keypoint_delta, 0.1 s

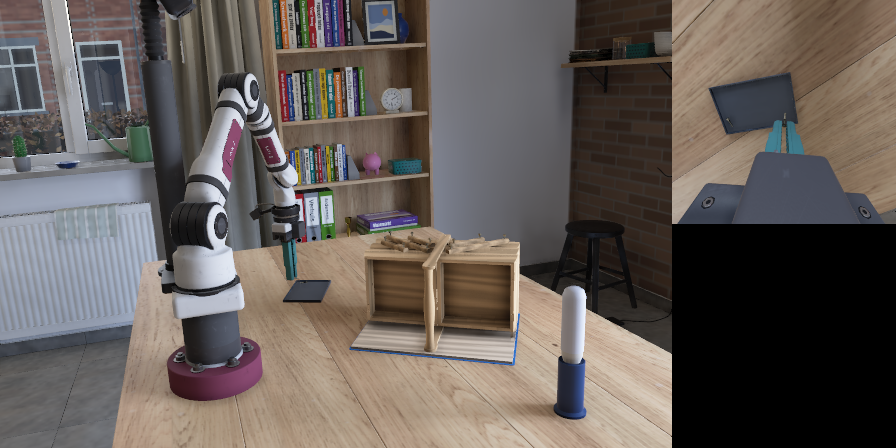R -136 457 1392, 1 100 2, -42 2 -91, 6. Camera 523, -1 23 97, 100 6 0

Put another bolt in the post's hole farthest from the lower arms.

R520451489488500497492499509
